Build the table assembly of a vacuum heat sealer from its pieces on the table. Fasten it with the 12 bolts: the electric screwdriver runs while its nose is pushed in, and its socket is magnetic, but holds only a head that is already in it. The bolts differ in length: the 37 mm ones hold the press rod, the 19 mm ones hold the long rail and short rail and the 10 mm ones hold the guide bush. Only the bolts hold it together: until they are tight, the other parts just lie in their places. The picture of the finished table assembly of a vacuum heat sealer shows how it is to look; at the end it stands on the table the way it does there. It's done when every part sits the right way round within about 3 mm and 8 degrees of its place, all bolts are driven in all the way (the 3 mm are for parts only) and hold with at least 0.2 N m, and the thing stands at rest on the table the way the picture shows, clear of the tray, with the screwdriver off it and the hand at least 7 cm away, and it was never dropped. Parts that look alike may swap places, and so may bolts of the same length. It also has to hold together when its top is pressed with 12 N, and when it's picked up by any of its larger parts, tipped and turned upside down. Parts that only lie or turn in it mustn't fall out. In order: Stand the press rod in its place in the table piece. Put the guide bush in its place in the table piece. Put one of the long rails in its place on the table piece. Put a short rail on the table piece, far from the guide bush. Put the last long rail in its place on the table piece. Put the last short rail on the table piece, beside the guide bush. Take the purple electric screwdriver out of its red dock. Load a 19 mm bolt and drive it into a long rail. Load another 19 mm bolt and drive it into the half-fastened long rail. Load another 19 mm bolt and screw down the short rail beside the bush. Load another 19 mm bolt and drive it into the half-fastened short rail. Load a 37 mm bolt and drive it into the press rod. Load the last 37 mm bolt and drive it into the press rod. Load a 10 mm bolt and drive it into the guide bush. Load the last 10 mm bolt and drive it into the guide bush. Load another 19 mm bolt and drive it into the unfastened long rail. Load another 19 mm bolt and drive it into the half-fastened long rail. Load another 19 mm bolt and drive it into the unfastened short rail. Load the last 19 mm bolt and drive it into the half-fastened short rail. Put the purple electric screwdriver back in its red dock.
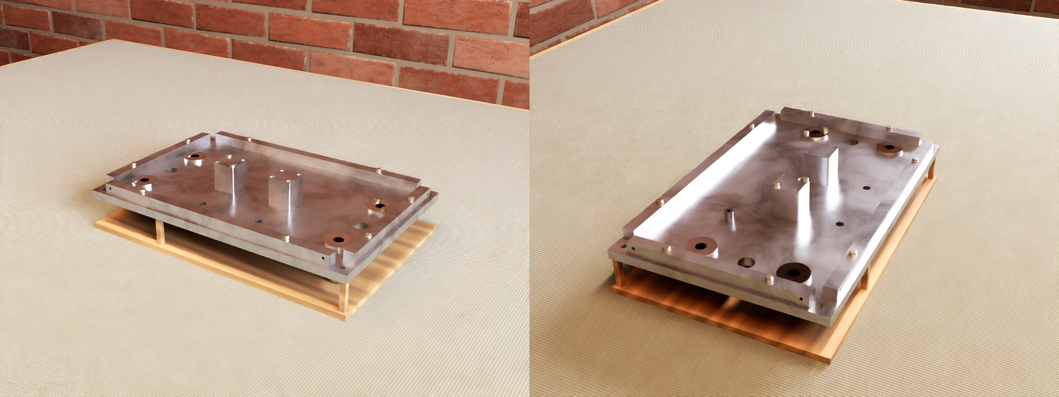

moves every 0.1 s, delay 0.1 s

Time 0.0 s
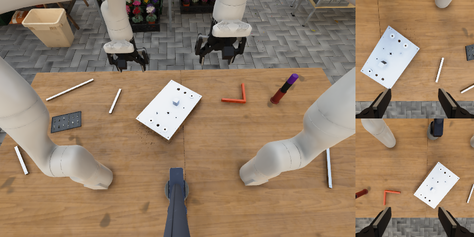C560 R531605363500600500400500497085e580526302 L453631381500600500400500497085e413530316

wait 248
L500500500500500500461
L496501500500498500500
L490502499500494500500
L479504498500488500500
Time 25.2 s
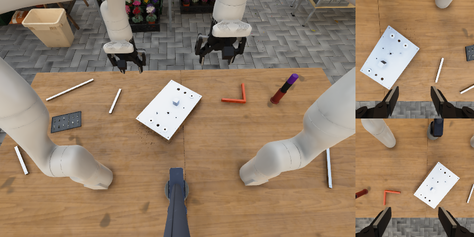C560 R531605363500600500400500497085e580526302 L451632380500600500400500493045e412529315

L469506497500483500500
L459509496500477500500
L452511496500473500500
L449512495500471500500
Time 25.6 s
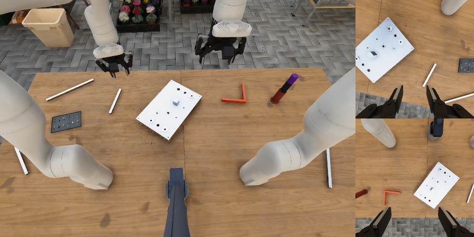C560 R531605363500600500400500497085e581526302 L435635379500600500407500462046e410528309

L448512494500470500500
L449511494501470500500
L449512493500471500500
L450512493500471500500
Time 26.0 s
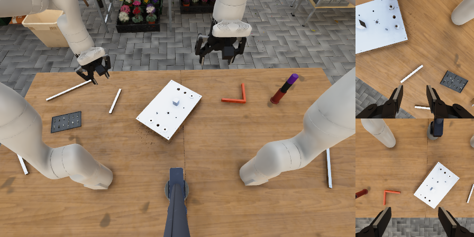C560 R531605363500600500400500497085e581526302 L413641376500600500432500426046e409527305

L449512493500470500500
L450511494500470500500
L449511493500471500500
L449511493500471501500
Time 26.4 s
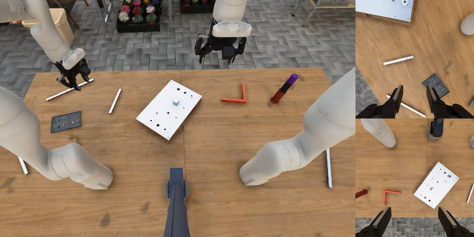C560 R531605363500600500400500497085e581526302 L391646373500600500470500405046e406528306

L448510493500471501500
L448510495500471500500
L447510495501471500500
L449511494500471500500
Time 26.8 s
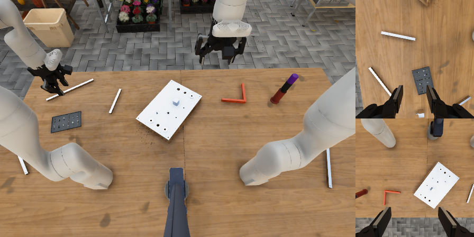C560 R531605363500600500400500497085e581526302 L369650370500600500513500401046e400529310

L449510494500470501500
L449511493500470501500
L450512494500471501500
L451512495500471500500
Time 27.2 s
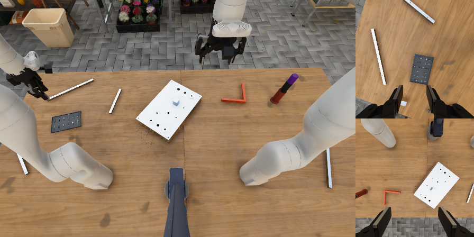C560 R531605363500600500400500497085e581526302 L348655367500600500554500416046e392533317

L451512495500471500500
L453512495500473501500
L459511496500476501500
L469508498501482501500
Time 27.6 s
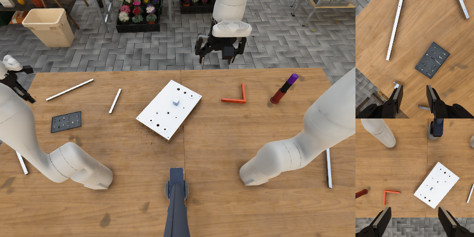C560 R531605363500600500400500497085e581526302 L329660365500600499582500443046e381539325

L479505497501488500500
L491502499500494500500
L496501499
hold
